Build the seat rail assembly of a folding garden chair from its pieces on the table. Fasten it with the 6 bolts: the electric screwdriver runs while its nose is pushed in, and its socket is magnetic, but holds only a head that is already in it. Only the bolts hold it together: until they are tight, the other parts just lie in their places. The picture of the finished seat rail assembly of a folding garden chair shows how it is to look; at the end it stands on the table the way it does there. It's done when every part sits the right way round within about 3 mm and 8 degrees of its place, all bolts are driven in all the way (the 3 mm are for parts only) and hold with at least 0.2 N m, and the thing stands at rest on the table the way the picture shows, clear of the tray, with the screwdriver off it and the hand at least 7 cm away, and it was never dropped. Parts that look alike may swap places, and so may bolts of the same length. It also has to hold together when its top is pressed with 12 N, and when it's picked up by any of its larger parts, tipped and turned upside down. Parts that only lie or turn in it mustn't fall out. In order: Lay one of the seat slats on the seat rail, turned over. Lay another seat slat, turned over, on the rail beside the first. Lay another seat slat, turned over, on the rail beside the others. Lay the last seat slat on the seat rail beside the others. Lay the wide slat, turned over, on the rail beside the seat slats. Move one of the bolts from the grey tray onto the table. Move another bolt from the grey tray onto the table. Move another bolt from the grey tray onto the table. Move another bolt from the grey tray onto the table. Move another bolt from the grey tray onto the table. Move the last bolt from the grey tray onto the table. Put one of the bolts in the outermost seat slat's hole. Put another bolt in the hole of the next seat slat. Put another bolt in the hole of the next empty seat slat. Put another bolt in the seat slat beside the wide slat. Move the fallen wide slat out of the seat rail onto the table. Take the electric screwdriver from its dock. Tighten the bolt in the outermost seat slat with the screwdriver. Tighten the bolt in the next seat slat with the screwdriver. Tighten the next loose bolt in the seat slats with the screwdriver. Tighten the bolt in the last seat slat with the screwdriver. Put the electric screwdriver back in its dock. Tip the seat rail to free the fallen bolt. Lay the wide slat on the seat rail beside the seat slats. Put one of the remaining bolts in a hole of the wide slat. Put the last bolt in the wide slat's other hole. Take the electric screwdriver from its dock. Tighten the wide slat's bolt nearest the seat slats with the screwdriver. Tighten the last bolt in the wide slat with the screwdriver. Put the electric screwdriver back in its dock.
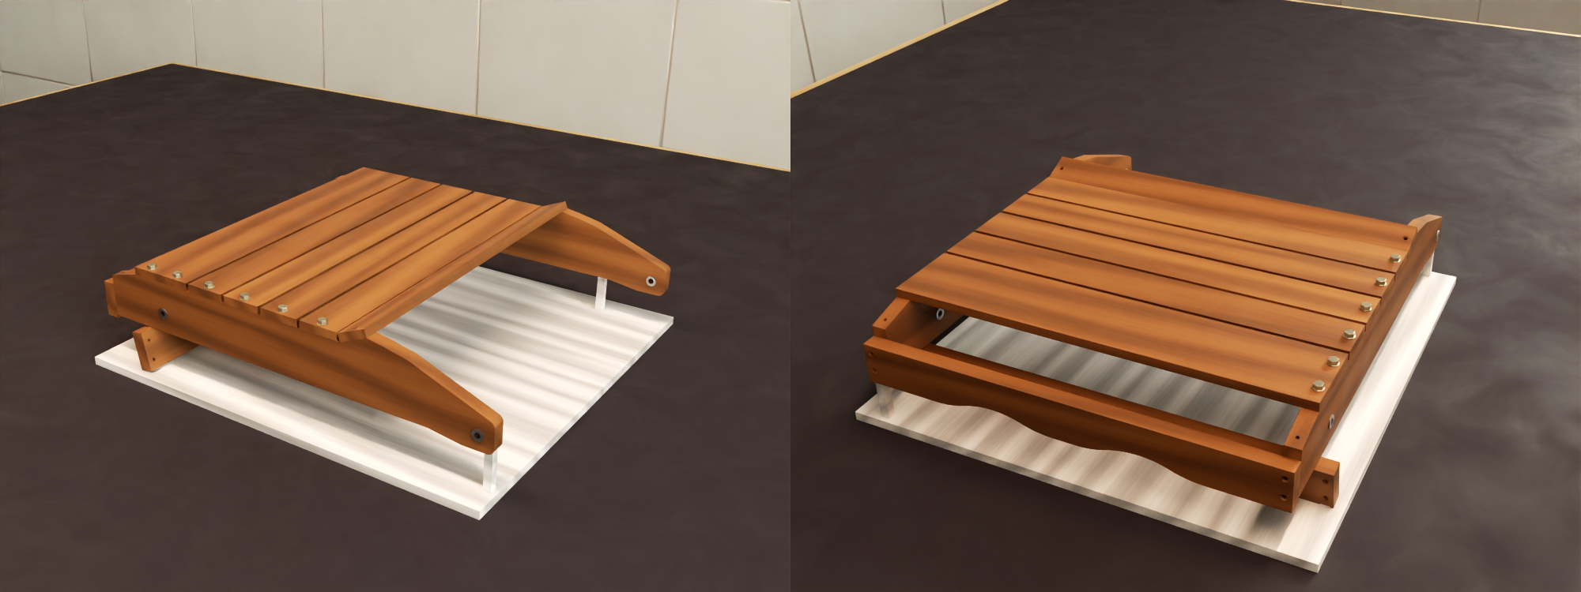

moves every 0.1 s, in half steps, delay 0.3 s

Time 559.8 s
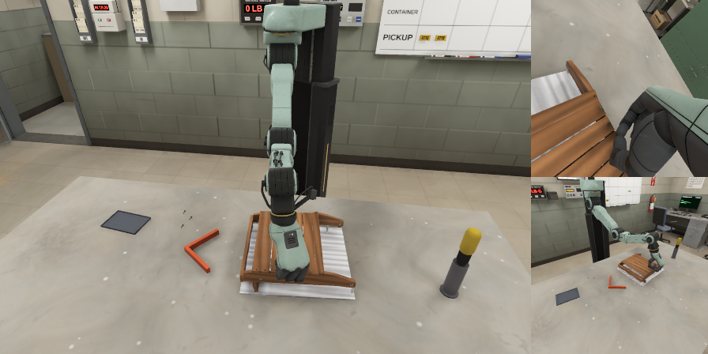C532 R513671405484594530533534412000t522546629i525564631m508552584r487550575e513623499

hold
hold
hold
hold
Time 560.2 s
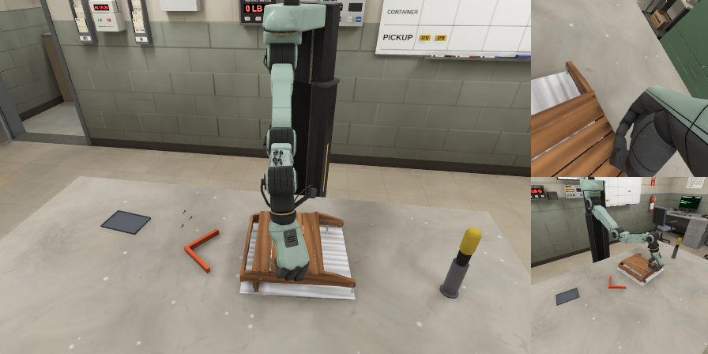C532 R513670405484594530533533412000t522546629i525564631m508552584r487550575e513622499

R499502502
R499506502
R500508500
hold
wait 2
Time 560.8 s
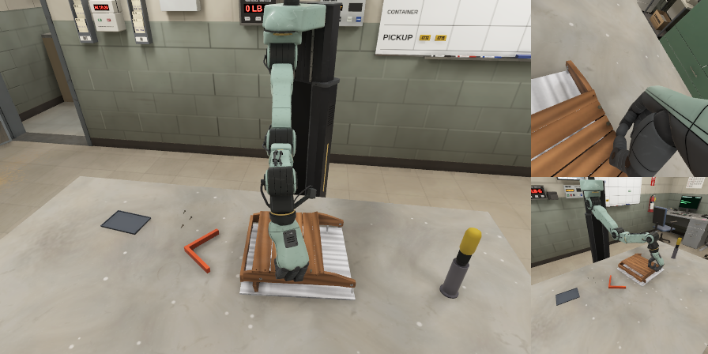C532 R513671405484594530533533412000t522546628i525563630m508552584r487550575e513622499

hold
hold
R499500502
R499496502
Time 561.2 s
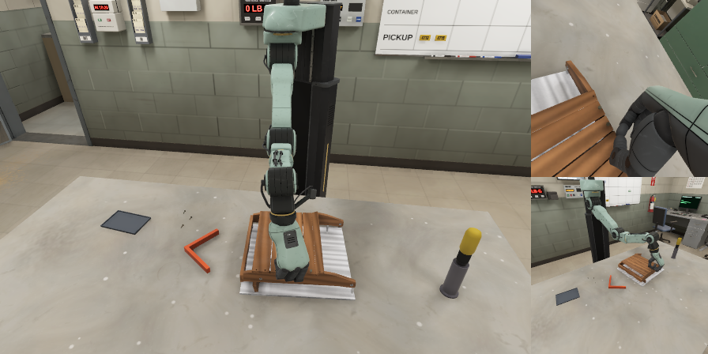C532 R513671405484594530533533412000t522547628i525563630m508552584r487550575e513622499

hold
hold
R502498501
hold
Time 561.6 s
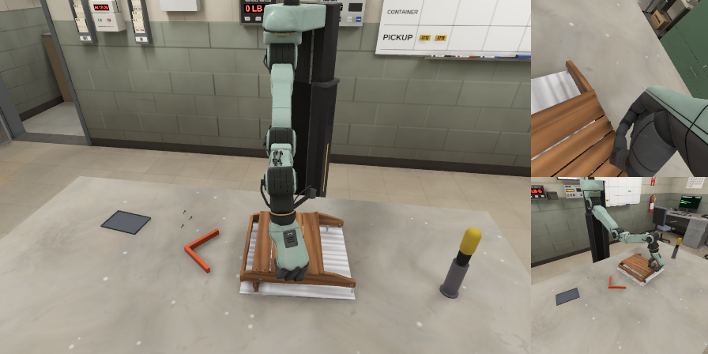C532 R513671405484594530533533412000t522547628i525563630m508552584r487550575e513623499

hold
hold
hold
R499500502
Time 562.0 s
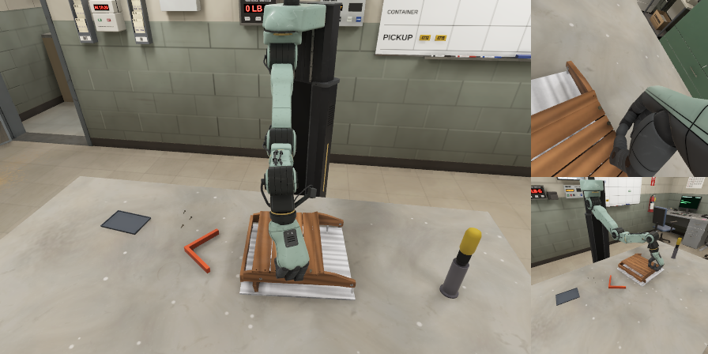C532 R513671406484594530533533412000t522547628i525563630m508552584r487550575e513623499

R497504500
R497508500
hold
R500504500502502501500
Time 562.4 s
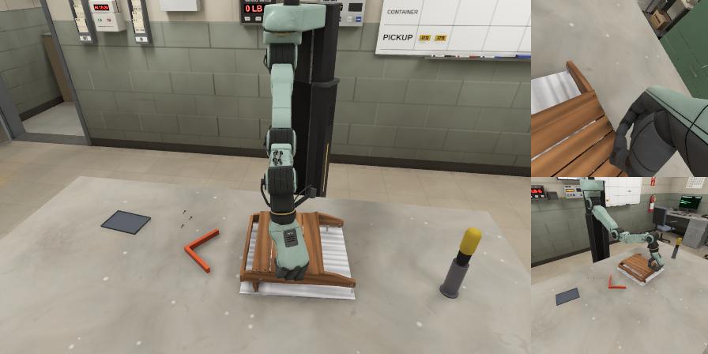C532 R513671406484594530533533412000t522547628i525563630m508552584r487550575e513623499

hold
R500504500500500500500
hold
R499502502
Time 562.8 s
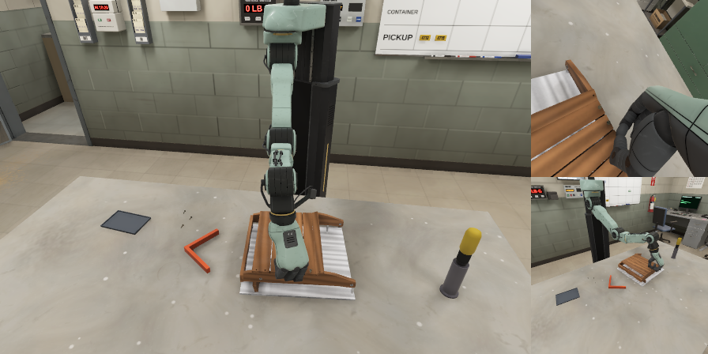C532 R513671406484594530532534412000t522547628i525563630m508552584r487550575e513622499

R499498502
R500496500
R500496497
hold
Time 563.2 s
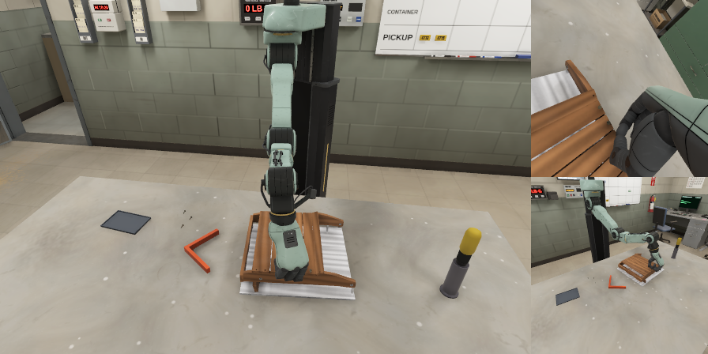C532 R513671406484594530532534411000t522547628i525563630m508552584r487550575e513622499

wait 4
R500500500
R498504499
R498508499
hold
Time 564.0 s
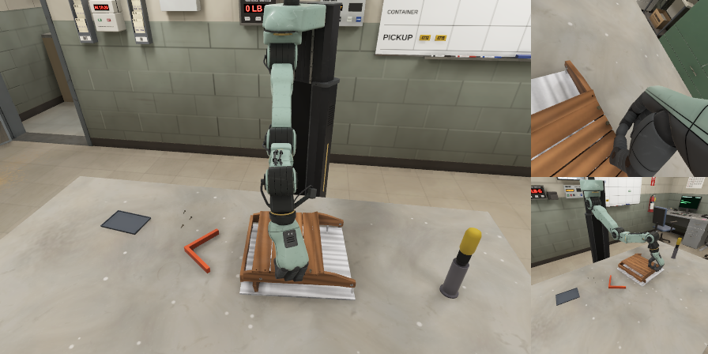C532 R513670405484594530532534412000t522547628i525563630m508552584r487550575e513622499

hold
hold
hold
hold
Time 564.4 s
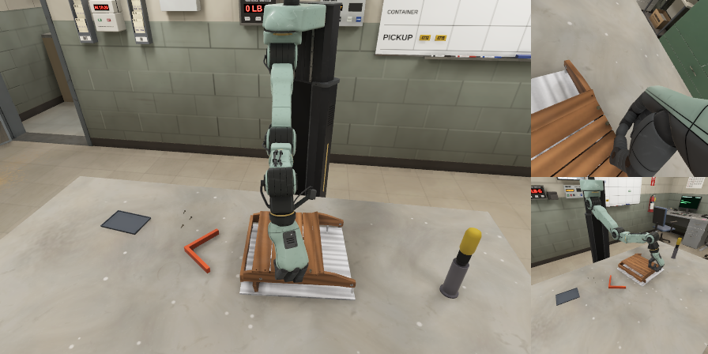C532 R512671405484594530532534411000t522547628i525563630m508552584r487550575e513622498

R499502502
R499498502
R502496501
R503496502
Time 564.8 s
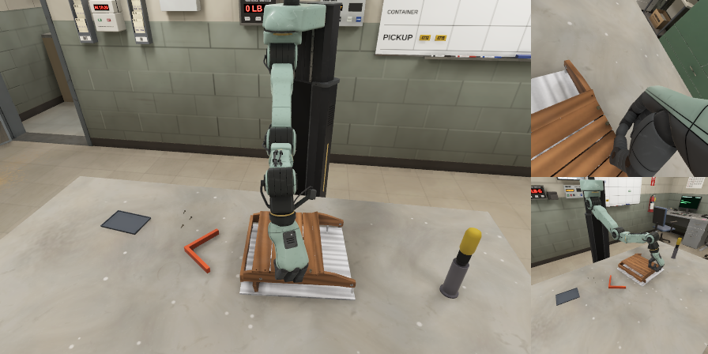C532 R512671405484594530532534411000t522547628i525563630m508552584r487550575e513622498

R505498504
hold
hold
hold
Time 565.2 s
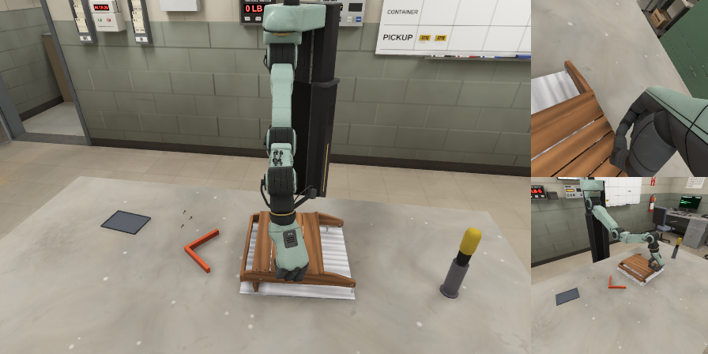C532 R513671405484594530532534412000t522547628i525563630m508552584r487550575e513622499

R500500500
hold
R500498500
R498486503498498499500
R495474506496496499500
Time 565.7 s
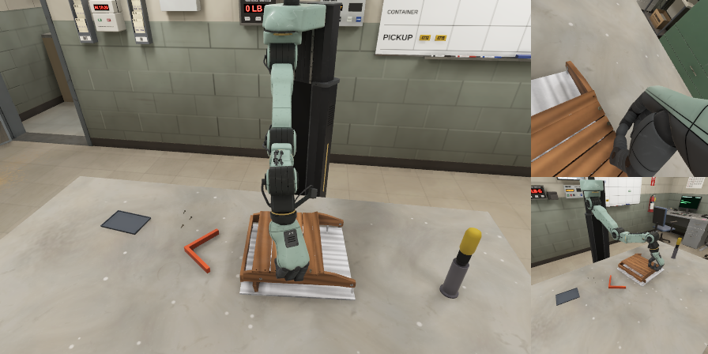C532 R513671406484594530532534412000t522547628i525563630m508552584r487550575e513622499

R485480516488488498500
R474492526480482499500
R467502532477478500500
R460502537473474499500
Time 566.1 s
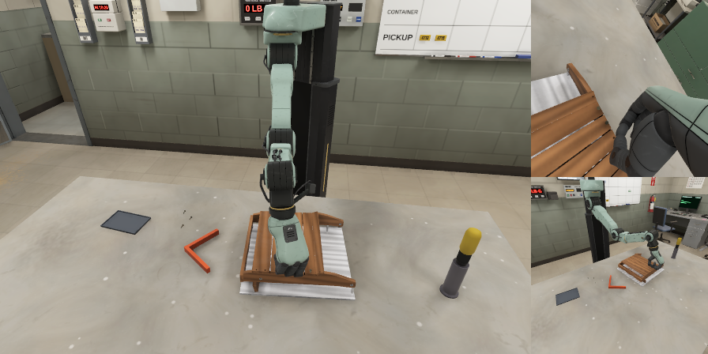C532 R513668406484595528534532411000t522547628i525563630m508552584r487550575e513624500

R455504543468470498500
R453504547467468497500
R453504542468470498500
R464508532476476498500
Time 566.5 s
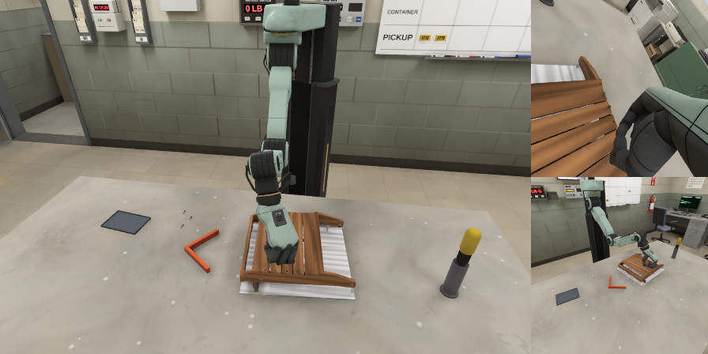C532 R505667413481598503551513415000t522547628i525563630m508552584r487550575e508639511

R478514521486484499500
R490516510493492499500
R496518505
R500514503
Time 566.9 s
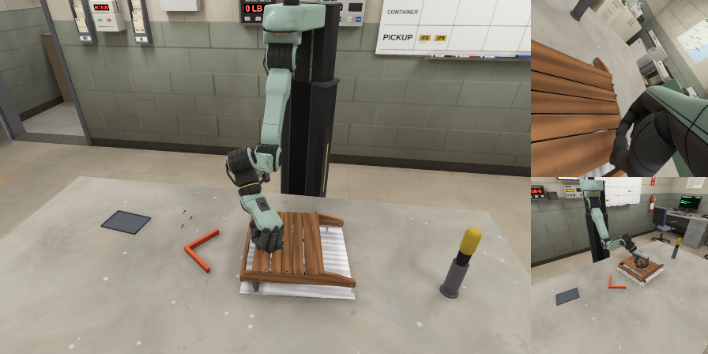C532 R497668419484597480567495426000t522547628i525563630m508552584r487550575e502651526

R502508504
R502504504
hold
hold
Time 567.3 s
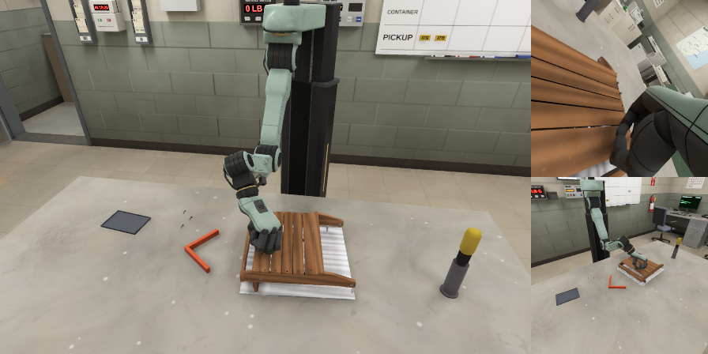C532 R495671421485596476569493428000t522547628i525563630m508552584r487550575e501653529

hold
hold
hold
Ri500499500
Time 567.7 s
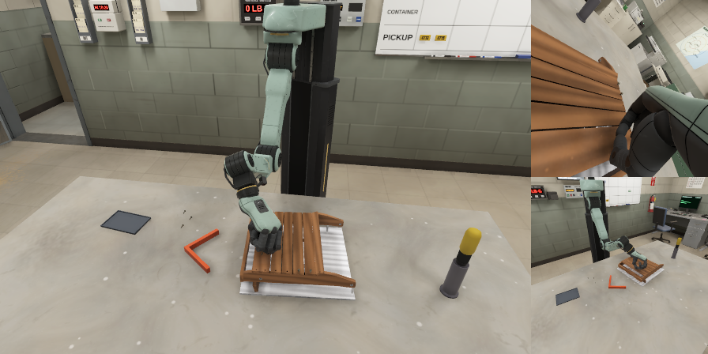C532 R496671421485596476569493428000t522547628i525563630m508552584r487550575e502654530

Rt500499500i500501500
hold
Rt500498500i500502500
Rt500498500i500502500
Rt500495500i499506500
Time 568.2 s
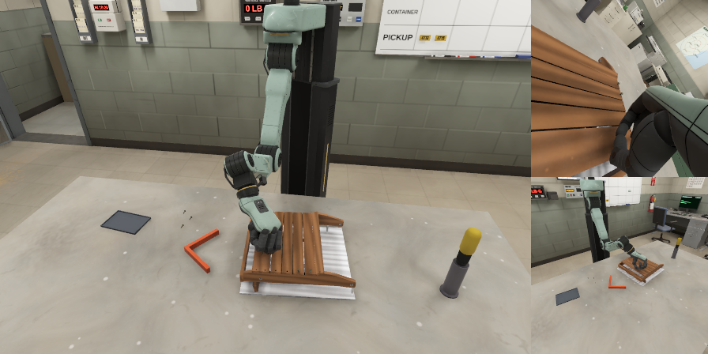C532 R496671421485596476569493428000t522547628i525563630m508552584r487550575e502654530

Rt500494500i498510500m500500502r500499502
Rt500496501i498510501m500500504r500499503
Ri499507501m500500504r500499504
hold
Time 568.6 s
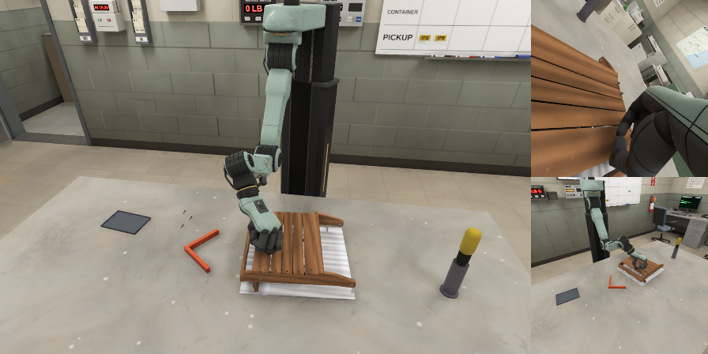C532 R496671421485596476569493428000t522544628i525566630m508552584r487550575e502654530

Rm500500502
Ri500499500
hold
Ri500498500
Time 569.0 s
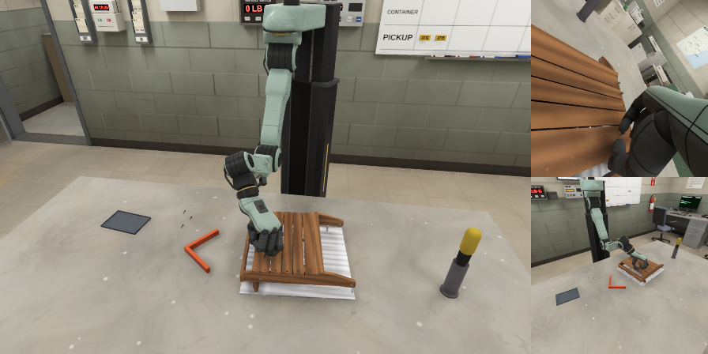C532 R496672421485596476569493428005t522540629i523577631m508552588r487548579e502654530

Ri500498500
Ri500497500
hold
hold
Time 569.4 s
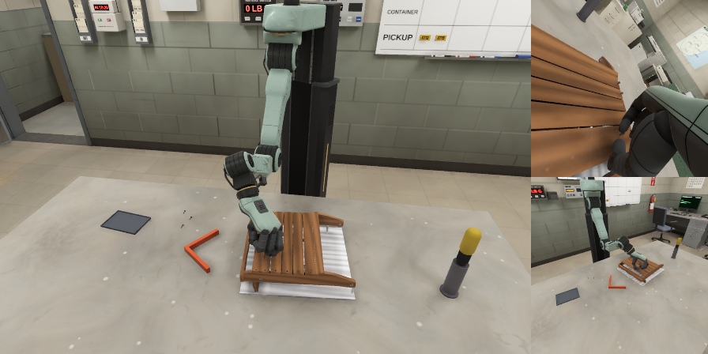C532 R496672421485596476569493428005t522540629i523576631m508552590r487548579e502654530

hold
hold
Ri500499499
hold
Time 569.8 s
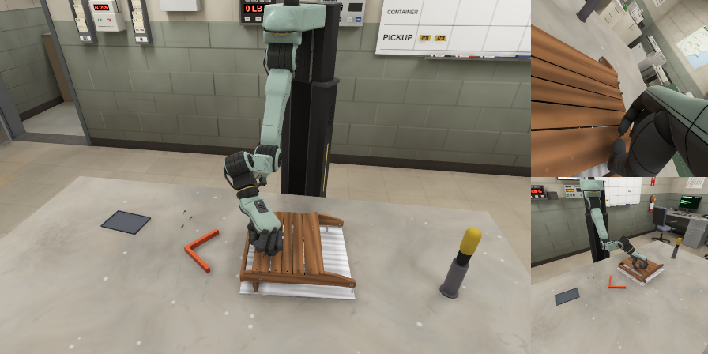C532 R496671421485596476569493428003t522540629i524573631m508552590r487548579e502654530

R500498500
R497488498
R494478495
R488484493
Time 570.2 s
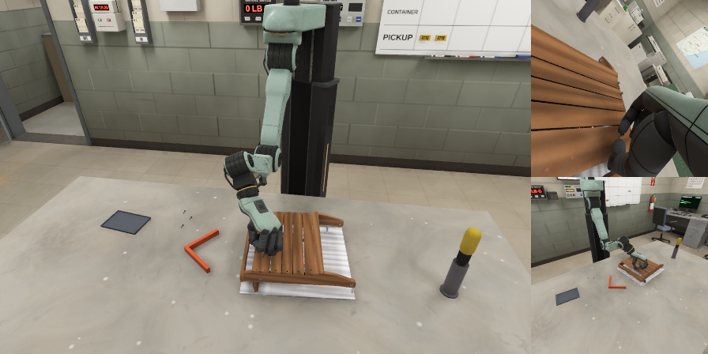C532 R496671421485596476569493428003t522541629i524572630m508552590r487548579e502654530

R485496490
R489500491
Ri500500501
hold
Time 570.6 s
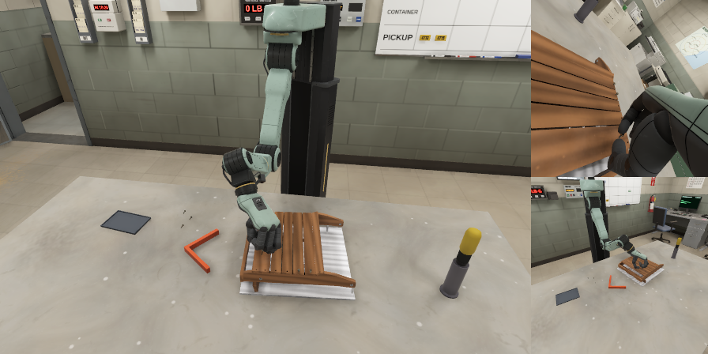C532 R494668420485596476569493428003t522541629i524572630m508552590r487548579e500652528

hold
hold
hold
hold
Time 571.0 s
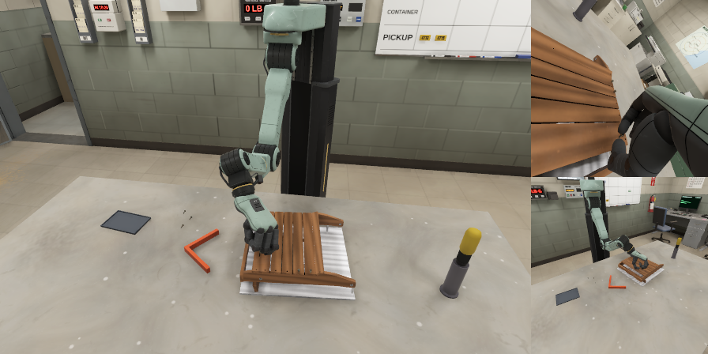C532 R493668419485596476569493428003t522541629i524572631m508552590r487548579e500651527

hold
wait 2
Ri499501499
hold
hold
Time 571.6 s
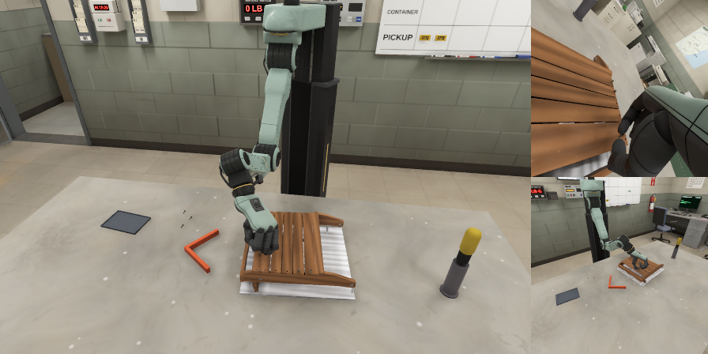C532 R493668419485596476569493428003t522541629i524572631m508552590r487548579e500651527

hold
hold
hold
Ri500499500
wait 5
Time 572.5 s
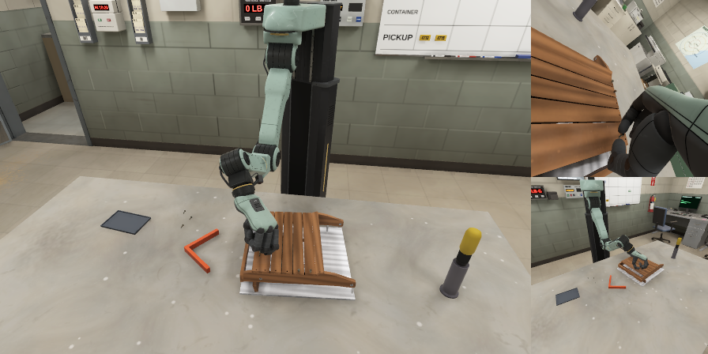C532 R493668419485596476569493428003t522541629i524573630m508552590r487548579e500651527

hold
hold
Ri499500501
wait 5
Ri500500499
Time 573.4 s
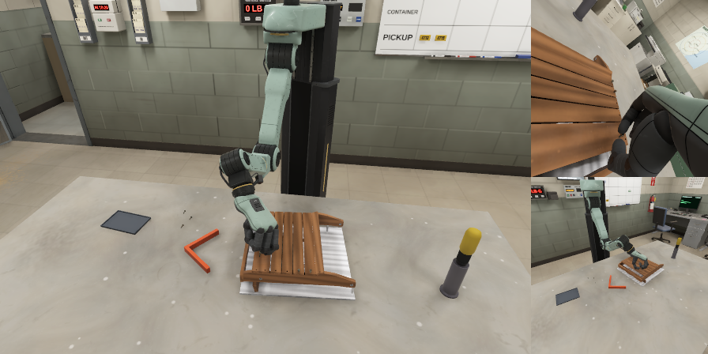C532 R493668419485596476569493428003t522541629i524573631m508552590r487548579e500651527

hold
hold
hold
hold
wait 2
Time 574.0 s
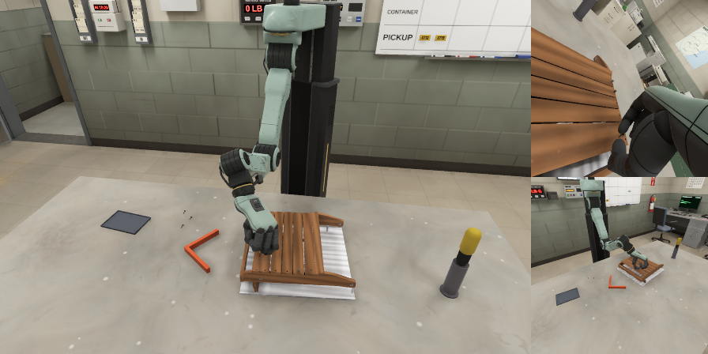C532 R493668419485596476569493428003t522541629i524573630m508552590r487548579e500651527

R500496500i500499500
R498488499
R497482498
R495484496
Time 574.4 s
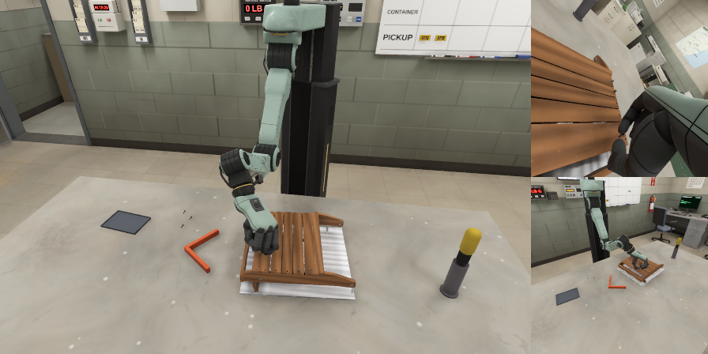C532 R493668419485596476569493428003t522541629i524573630m508552590r487548579e500651527

R495490493
hold
R498498499i500501500
hold
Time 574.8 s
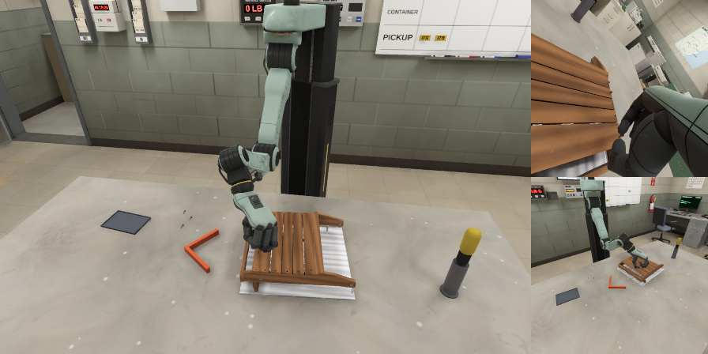C532 R492665418485596476569493428003t522541629i524572630m508552590r487548579e499650526

hold
hold
hold
hold
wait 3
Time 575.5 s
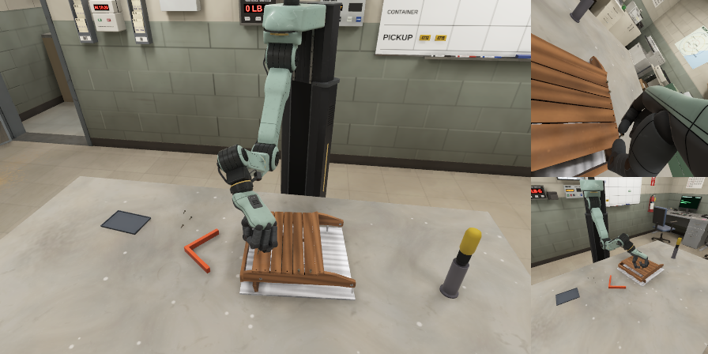C532 R492665418485596476569493428003t522541629i524573630m508552590r487548579e499650525

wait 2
R498498499501500498500
R495490493505500497500
R486480486512500494500
R476464476522498489500i499500501
R472454468525498484500
R471454469524498486500
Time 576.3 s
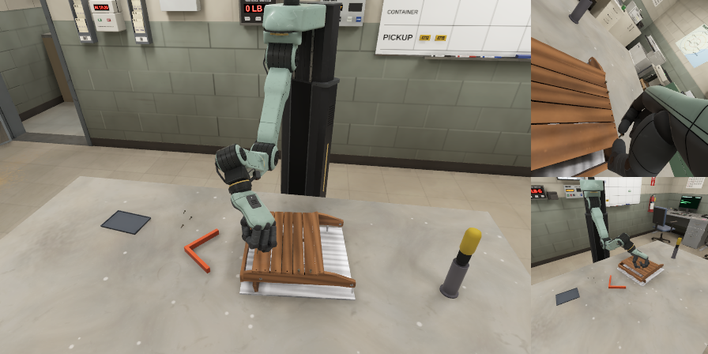C532 R491663417487597479569494428003t522541629i524573630m508552590r487548579e498648523

R476464476520500488500i500500499
R484474485513500493500
R492484491508500496500
R497492495
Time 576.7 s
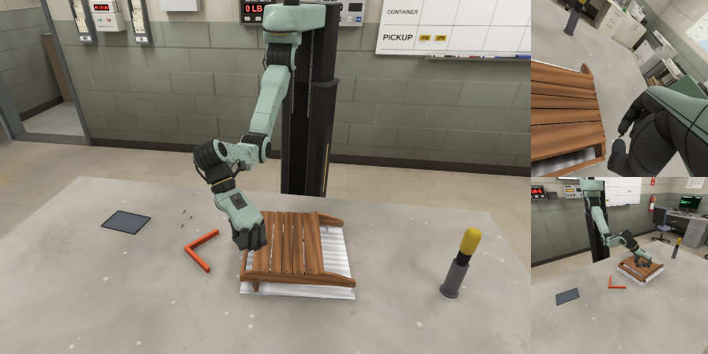C532 R485655411497600497570500428003t522541629i524573631m508552590r487548579e491632509

hold
R499500502
hold
hold
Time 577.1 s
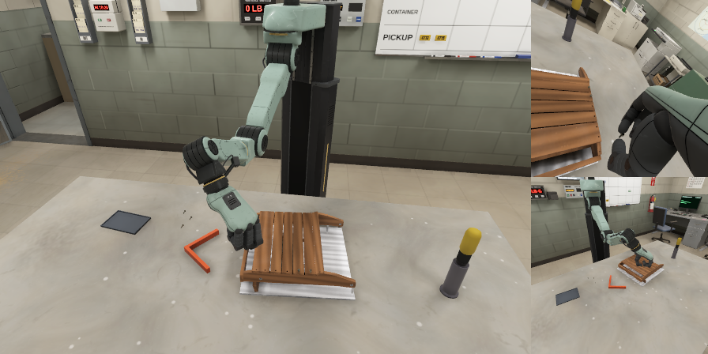C532 R484652410500600503570502428003t522541629i524573630m508552590r487548579e488623504

hold
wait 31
R494504508
R483510517497500500500
R465518534496500502500
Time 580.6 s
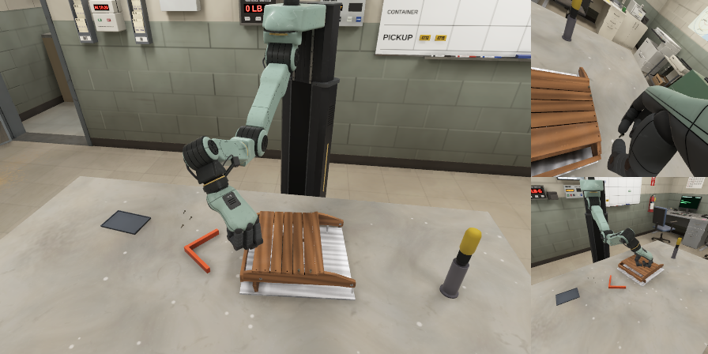C532 R484652410500600503570502428003t522541629i524573630m508552590r487548579e488623504

R452528551495500503500
R443534559493502502500
R438536561495502503500
R437536562493500505500
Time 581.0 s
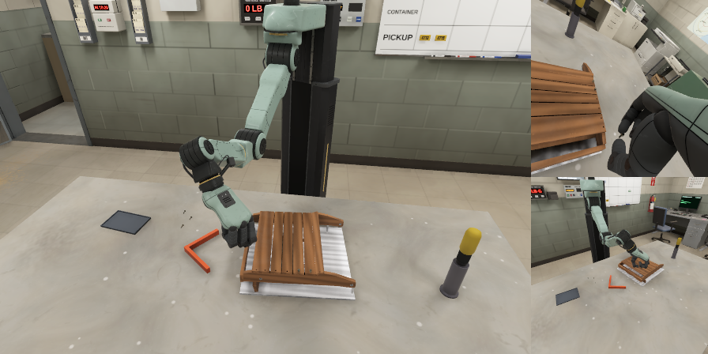C532 R478655415499600500570501428003t522541629i524573630m508552590r487548579e486627508

R436538564493500505500
R436538564493502505500
R437536562495502503500
R439534564495502503500
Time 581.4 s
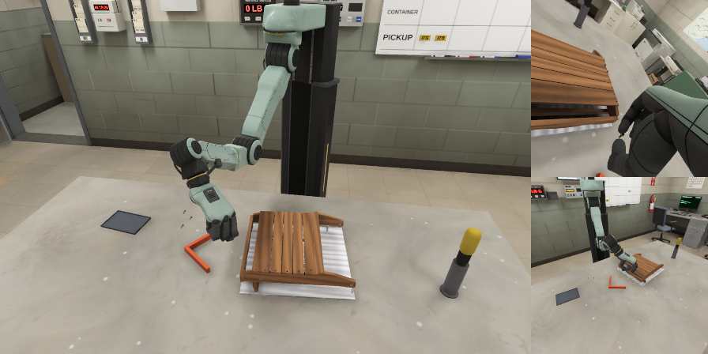C532 R465663429496600494569499428003t522541629i524573630m508552590r487548579e482639520

R439534564493502505500
R437536562493500505500
R437536562495500503500
R437536562496502505500
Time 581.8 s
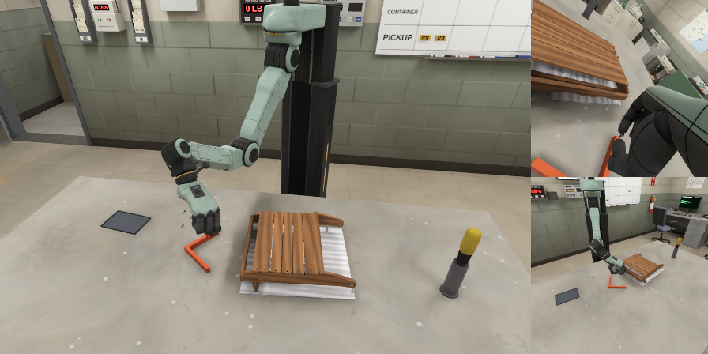C532 R450671443493599488568496427003t522541629i524573630m508552590r487548579e478648532

R439536564495502506500
R439536564493500505500
R440536565493500505500
R447534557495502503500
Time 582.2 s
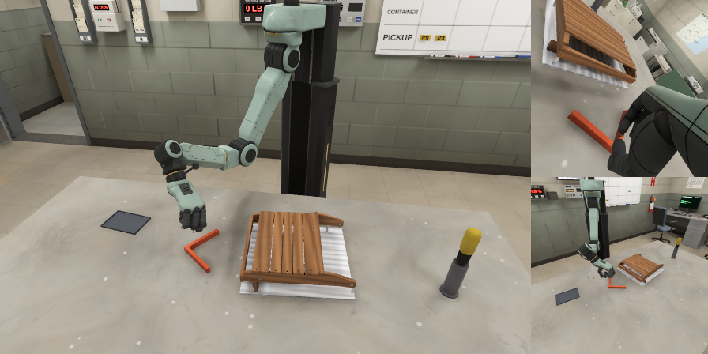C532 R436678457489598483568495426003t522541629i524573630m508552590r487548579e476653543

R453528547495502503500
R464520535
R478514524499500502500
R490506512
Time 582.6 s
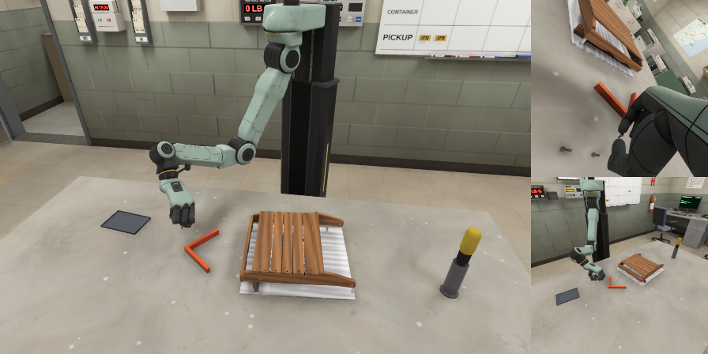C532 R424686470486597478567493426003t522541629i524573630m508552590r487548579e474656553

hold
hold
hold
hold
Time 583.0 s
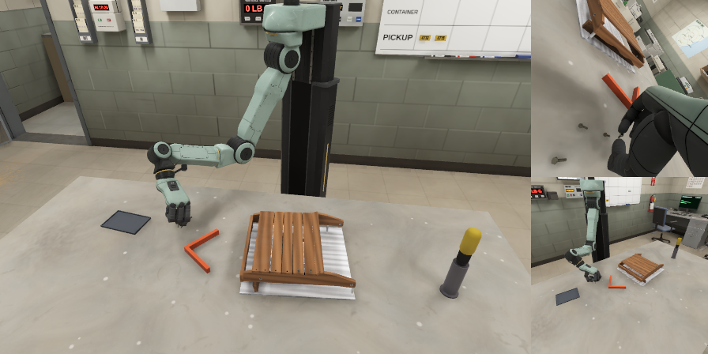C532 R419688474486596476567492427003t522541629i524573630m508552590r487548579e473657556

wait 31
R505504504
R509510507
R511516512
R511520512
R508520509
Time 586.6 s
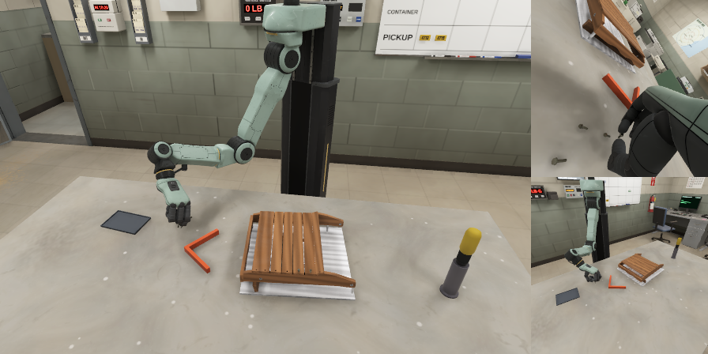C532 R420689475485596477567492426003t522541629i524573630m508552590r487548579e473657556

R503514502
R500508500
R500504500
Rt500499500
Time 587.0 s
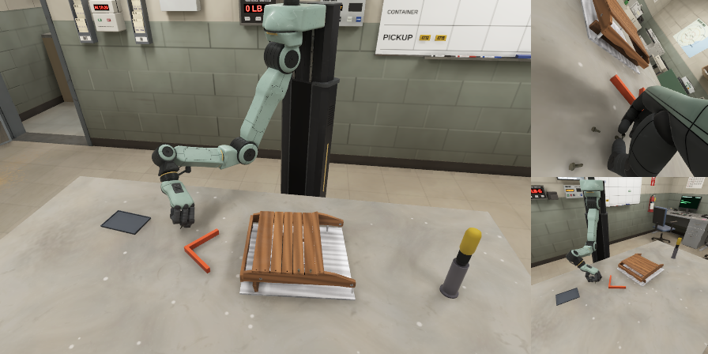C532 R422692477485596477567492426003t522541629i524573630m508552590r487548579e476659558

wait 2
Rt500502501i500498500
Rt501504501i501495501
Ri501495500
Rt501504500i501495500
